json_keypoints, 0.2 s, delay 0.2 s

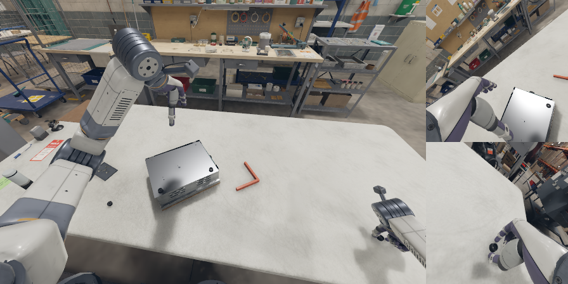R 408 -616 775, 0 0 -100, -17 -99 0, 15, tips 15 26 124, 15 68 125, 6 44 74, -10 40 66, -22 39 59. L 548 194 1180, 0 0 -100, -100 0 0, 96, tips 15 12 123, 21 -106 124, 4 -106 125, -13 -107 122, -28 -104 102. Base. Camera 131 13 1466, 71 11 -69, 15 -99 0
{"right": {"points": [408.1, -616.3, 895.1, 411.2, -598.6, 775.2, 405.1, -633.4, 775.1], "thumb": [15.3, 25.6, 124.2], "index": [15.0, 68.3, 125.5], "middle": [6.3, 43.5, 74.2], "ring": [-9.7, 40.2, 66.2], "little": [-21.5, 39.1, 59.5]}, "left": {"points": [548.3, 193.5, 1300.3, 490.4, 193.6, 1180.2, 606.4, 193.8, 1180.4], "thumb": [15.0, 12.0, 123.1], "index": [21.1, -105.7, 124.2], "middle": [4.0, -106.2, 125.3], "ring": [-12.6, -106.9, 121.5], "little": [-28.2, -104.4, 102.2]}, "base": [0.0, 0.0, 0.000]}

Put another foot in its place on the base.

{"right": {"points": [408.0, -616.7, 895.0, 410.5, -602.1, 775.1, 405.6, -630.3, 775.0], "thumb": [15.3, 29.6, 124.2], "index": [15.0, 63.2, 125.5], "middle": [6.3, 43.6, 74.1], "ring": [-9.7, 40.1, 65.8]}, "left": {"points": [548.5, 193.3, 1300.3, 490.6, 193.5, 1180.2, 606.6, 193.6, 1180.3]}, "base": [0.0, -0.1, 0.000]}
